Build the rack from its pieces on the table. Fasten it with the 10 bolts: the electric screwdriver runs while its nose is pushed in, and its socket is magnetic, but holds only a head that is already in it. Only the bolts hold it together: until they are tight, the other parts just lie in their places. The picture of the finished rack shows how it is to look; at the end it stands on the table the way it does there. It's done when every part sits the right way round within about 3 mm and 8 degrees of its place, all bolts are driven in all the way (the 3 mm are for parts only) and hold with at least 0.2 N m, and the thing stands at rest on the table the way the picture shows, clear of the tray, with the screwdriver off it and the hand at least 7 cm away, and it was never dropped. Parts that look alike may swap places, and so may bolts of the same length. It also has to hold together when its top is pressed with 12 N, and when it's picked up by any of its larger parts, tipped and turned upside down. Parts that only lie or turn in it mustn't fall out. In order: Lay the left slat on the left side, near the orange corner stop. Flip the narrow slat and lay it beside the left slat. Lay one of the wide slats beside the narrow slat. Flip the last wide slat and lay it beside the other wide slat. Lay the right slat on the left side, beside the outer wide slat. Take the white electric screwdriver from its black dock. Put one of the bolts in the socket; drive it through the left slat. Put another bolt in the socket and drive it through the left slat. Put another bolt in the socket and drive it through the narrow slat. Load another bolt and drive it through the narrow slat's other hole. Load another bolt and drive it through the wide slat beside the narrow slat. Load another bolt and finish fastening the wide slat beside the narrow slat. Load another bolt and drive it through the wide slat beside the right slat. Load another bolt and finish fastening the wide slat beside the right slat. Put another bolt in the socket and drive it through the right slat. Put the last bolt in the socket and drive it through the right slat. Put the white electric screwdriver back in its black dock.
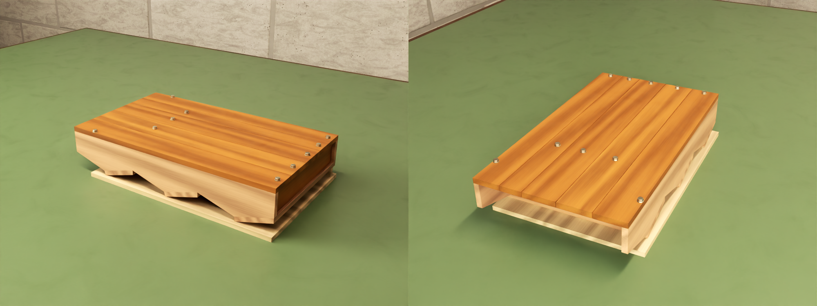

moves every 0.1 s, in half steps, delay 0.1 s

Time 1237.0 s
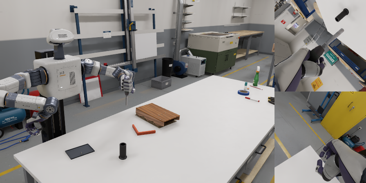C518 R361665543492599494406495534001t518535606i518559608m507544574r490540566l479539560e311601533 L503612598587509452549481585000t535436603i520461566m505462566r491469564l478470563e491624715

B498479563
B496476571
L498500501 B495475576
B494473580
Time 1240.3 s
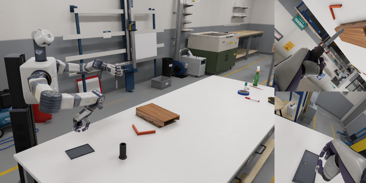C518 R423665554499599490411495455001t518535606i518559608m507544574r490540566l479539560e398601511 L482612695595509529473481594000t535436603i520461566m505463566r491468564l478470563e386624767

R494542493
R493564492500502500500
R491578490
R491584490
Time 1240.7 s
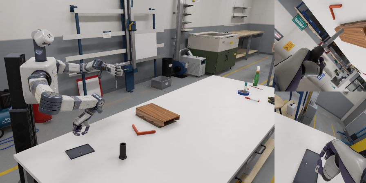C518 R422672553499599490411495456001t518535606i518559608m507544574r490540566l479539560e398603511 L482612695595509529473481594000t535436603i520461566m505463566r491468564l478470563e386624767

R491578492
R496566495 Lr498490491
R499548498
R500532500
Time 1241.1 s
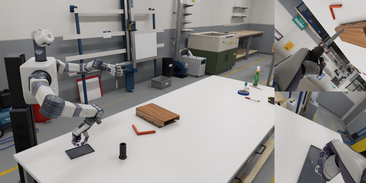C518 R421688552499599490410495456001t518535606i518559608m507544574r490540566l479539560e400608513 L482612695595509530473480594000t535436603i520461566m505463566r491468564l478470563e387624767

R500518500
R500506500e505496503
Li500494492
hold
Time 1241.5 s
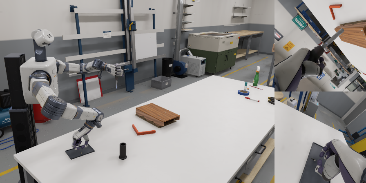C518 R421692552499599490410495456001t518535606i518559608m507544574r490540566l479539560e401609514 L482612695595509530473480594000t535436603i520461566m505463566r491469564l478470563e387624767

hold
hold
Lr499490492
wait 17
R500502500500502500500
R501504498500504500500
R503508495500506500500
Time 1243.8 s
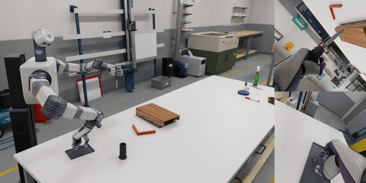C518 R421693552499599490410495457001t517535606i518559608m507544574r490540566l479539560e401609514 L482612695595509529473481594000t535436603i520461566m505463566r491468564l478470563e386624767

R504510493500506500500
R504510493500508500500
R504510493500508500500
R504510493499508498500
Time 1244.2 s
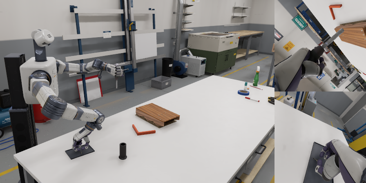C518 R422694550498599490408495461001t518535606i518559608m507544574r490540566l479539560e401609514 L482612695595509529473481594000t535436603i520461566m505463566r491468564l478470563e386624767

R502510493500506500500
R502508493500506500500
R502508493500506500500
R503508495500506500500
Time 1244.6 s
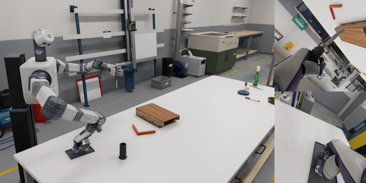C518 R422696549498599490406495465001t518535606i518559608m507544574r490540566l479539560e401610514 L482612695595509529473481594000t535436603i520461566m505463566r491468564l478470563e386624767

R501508498
R500508500
R498510501
R500510500
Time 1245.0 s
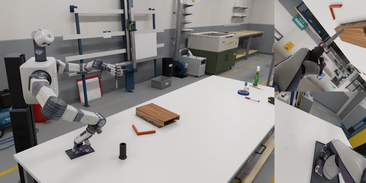C518 R423698549498599490406495467001t518535606i518559608m507544574r490540566l479539560e401610514 L482612695595509529473481594000t535436603i520461566m505463566r491468564l478470563e386624767

R500510500
R500500500
R498498499t500499501
hold
